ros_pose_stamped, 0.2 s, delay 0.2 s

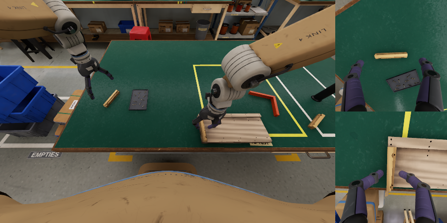R 317 -164 43, -2 0 -100, 2 -100 0, 35, tips 0 -26 146, 0 26 147. L 515 333 95, 0 0 -100, 93 -37 0, 126, tips 0 74 146, 0 -74 147. Base. Head 0 57. Camera 101 1 505, 54 0 -84, 0 -100 0
right_pose: {position: {x: 0.3166, y: -0.1645, z: 0.0430}, orientation: {x: 1.000, y: 0.010, z: -0.008, w: 0.000}}
right_gripper: {position: 0.0352}
right_thumb: {thumb_x: 0.0000, thumb_y: -0.0262, thumb_z: 0.1456}
right_index: {index_x: 0.0000, index_y: 0.0257, index_z: 0.1468}
left_pose: {position: {x: 0.5152, y: 0.3331, z: 0.0952}, orientation: {x: -0.828, y: -0.561, z: 0.002, w: 0.000}}
left_gripper: {position: 0.1261}
left_thumb: {thumb_x: 0.0000, thumb_y: 0.0742, thumb_z: 0.1461}
left_index: {index_x: 0.0000, index_y: -0.0740, index_z: 0.1466}
base: {forward: 0.0000, left: 0.0000, turn_left: 0.000}
head: {pan: 0.001, tilt: 0.996}

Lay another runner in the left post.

right_pose: {position: {x: 0.3167, y: -0.1644, z: 0.0429}, orientation: {x: 1.000, y: 0.010, z: -0.008, w: 0.000}}
right_gripper: {position: 0.0353}
right_thumb: {thumb_x: 0.0000, thumb_y: -0.0263, thumb_z: 0.1456}
right_index: {index_x: 0.0000, index_y: 0.0256, index_z: 0.1469}
left_pose: {position: {x: 0.5116, y: 0.3251, z: 0.0667}, orientation: {x: -0.828, y: -0.561, z: 0.002, w: 0.000}}
left_thumb: {thumb_x: 0.0000, thumb_y: 0.0743, thumb_z: 0.1460}
left_index: {index_x: 0.0000, index_y: -0.0733, index_z: 0.1464}
base: {forward: 0.0000, left: 0.0001, turn_left: 0.000}
